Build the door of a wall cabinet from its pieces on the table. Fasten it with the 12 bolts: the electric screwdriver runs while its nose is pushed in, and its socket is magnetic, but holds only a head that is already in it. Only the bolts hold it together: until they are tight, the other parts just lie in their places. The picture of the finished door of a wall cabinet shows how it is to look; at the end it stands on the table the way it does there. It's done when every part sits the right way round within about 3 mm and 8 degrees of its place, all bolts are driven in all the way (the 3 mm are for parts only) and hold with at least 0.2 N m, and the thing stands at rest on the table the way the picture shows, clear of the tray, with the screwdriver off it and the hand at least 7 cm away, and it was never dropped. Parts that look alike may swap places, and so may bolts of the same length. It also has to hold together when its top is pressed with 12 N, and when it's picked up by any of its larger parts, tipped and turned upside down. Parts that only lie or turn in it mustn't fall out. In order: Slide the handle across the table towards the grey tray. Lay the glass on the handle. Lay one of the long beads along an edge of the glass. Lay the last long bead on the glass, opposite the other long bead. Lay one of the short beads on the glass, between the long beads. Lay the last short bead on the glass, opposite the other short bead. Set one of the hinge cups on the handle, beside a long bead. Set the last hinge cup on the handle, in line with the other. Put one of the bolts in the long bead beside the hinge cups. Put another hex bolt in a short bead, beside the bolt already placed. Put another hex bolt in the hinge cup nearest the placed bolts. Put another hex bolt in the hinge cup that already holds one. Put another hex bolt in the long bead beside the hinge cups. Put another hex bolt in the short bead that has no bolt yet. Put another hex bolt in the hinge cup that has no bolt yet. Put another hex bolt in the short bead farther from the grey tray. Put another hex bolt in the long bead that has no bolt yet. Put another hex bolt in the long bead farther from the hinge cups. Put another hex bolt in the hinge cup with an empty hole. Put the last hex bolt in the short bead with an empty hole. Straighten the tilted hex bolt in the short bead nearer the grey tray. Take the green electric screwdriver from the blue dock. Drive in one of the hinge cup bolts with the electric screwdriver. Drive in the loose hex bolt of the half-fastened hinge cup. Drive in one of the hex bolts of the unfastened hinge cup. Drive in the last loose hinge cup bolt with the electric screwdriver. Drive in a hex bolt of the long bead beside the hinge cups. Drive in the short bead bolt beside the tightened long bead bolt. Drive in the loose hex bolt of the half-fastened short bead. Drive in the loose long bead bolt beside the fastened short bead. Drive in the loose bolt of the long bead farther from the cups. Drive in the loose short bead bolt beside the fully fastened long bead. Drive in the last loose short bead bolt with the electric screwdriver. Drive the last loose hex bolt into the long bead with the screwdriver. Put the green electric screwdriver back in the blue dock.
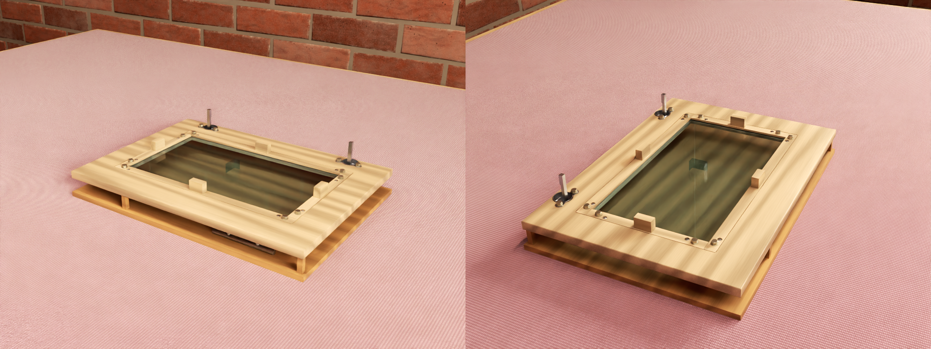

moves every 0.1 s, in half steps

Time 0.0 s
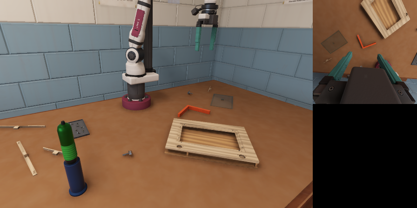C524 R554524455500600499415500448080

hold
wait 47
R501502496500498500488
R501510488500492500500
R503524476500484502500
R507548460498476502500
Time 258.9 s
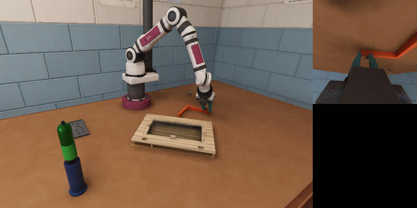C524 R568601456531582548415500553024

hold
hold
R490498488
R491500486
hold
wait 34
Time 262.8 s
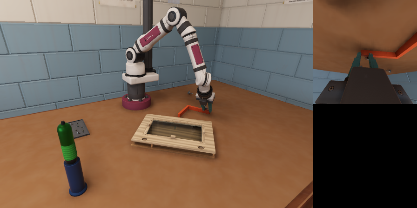C524 R568601456531582549415500553024

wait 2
R492498488
R493498492
R495498495
R498498498
R500498500
R502496500
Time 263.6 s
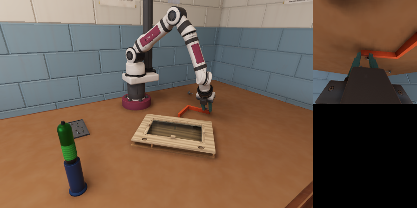C524 R568601456530583548415501552024

R509496496
R516498491
R521500486
R529500482
R531498480
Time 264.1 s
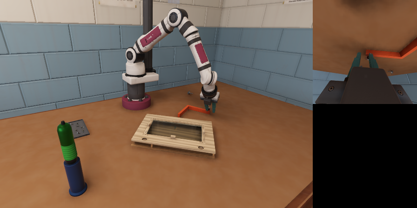C524 R573601453529583547414500552024

R529498482
R520500484
R509502486
R501502484
R495502485
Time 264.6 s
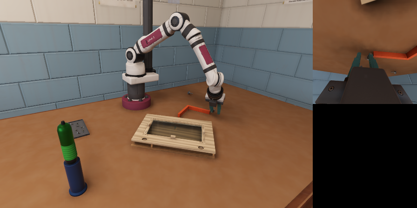C524 R577601449529583547414500552024

R493504486
R492504490
R495504495
R497502497
hold
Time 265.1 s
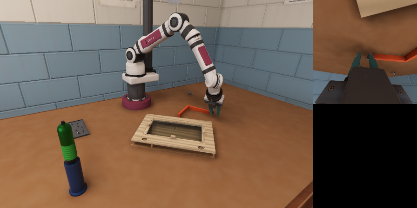C524 R575602447529583547414500552024

hold
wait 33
R498500502
R495500505
R495500505
hold
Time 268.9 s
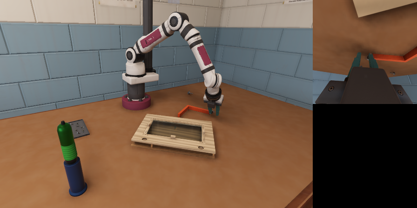C524 R575602447529583547415501552024

R498500502
hold
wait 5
R496500501
R493500503
hold
